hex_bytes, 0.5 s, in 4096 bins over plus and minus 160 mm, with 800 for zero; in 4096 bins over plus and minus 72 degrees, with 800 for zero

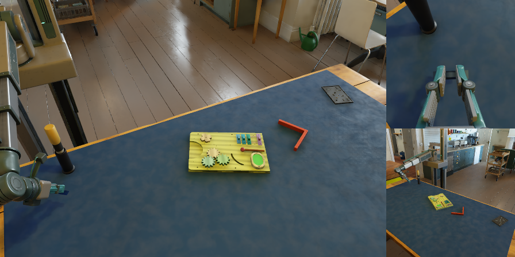R -454 785 568, 11 80 59, 98 0 -18, 17. Base. Camera 872, 0 67 74, 100 0 0

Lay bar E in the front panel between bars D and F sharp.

800800800800800800DB08008A3800
